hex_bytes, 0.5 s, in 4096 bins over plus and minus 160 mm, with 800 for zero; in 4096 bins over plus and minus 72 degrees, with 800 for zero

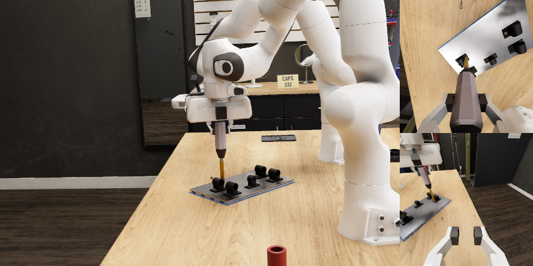R -49 387 2171, -35 19 -92, -94 0 35, 21. L 43 396 1806, 0 100 1, 99 0 12, 33. Camera 600, -1 22 98, 100 5 0

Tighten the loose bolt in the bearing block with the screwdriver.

800800800800800800BC48037FC830800800800B75
